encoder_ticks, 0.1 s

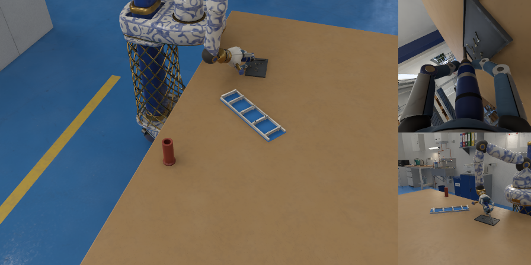R joints 48 60 -6 124 76 69 47, 384 -79 58, 52 74 -42, -79 24 -56, 20, tips 0 -17 145, 19 12 145, -11 8 146. Torso joints 549. Base. Camera 663 -1561 1056, -24 67 -71, 94 33 -1
2594,2730,1980,3453,2908,2837,2582,20,0,-17,145,19,12,145,-11,8,146,549,0,0,2048

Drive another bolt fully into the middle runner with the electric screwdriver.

2590,2725,1979,3455,2909,2834,2593,18,1,10,127,-15,-11,118,18,-11,120,549,0,0,2048
